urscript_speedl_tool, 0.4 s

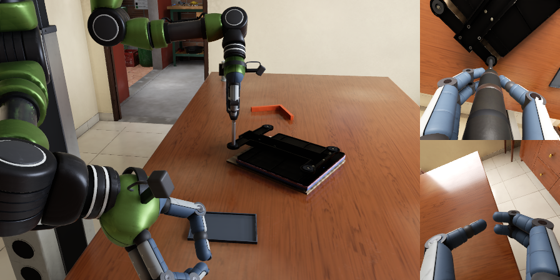R -11 320 318, 73 66 -17, -35 15 -92, 10, tips 0 -14 130, 12 13 131, -12 13 131. L 61 349 944, -1 100 2, -2 2 -100, 18, tips 0 20 145, 12 -16 146, -12 -14 145. Base. Camera 511, -1 42 91, 100 2 0

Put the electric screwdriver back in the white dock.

speedl(in_tool([0.000, 0.000, 0.000, 0.00, 0.00, 0.00]), a=5) # right
rq_move(236) # right
set_thumb([0.000, 0.000, 0.000]) # right
set_index([0.000, 0.000, 0.000]) # right
set_middle([0.000, 0.000, 0.000]) # right
speedl(in_tool([0.001, 0.001, -0.046, 0.00, 0.00, 0.00]), a=5) # left
rq_move(247) # left
set_thumb([0.000, 0.000, 0.000]) # left
set_index([0.000, 0.000, 0.000]) # left
set_middle([0.000, 0.000, 0.000]) # left
set_base([0.000, 0.000, 0.000])
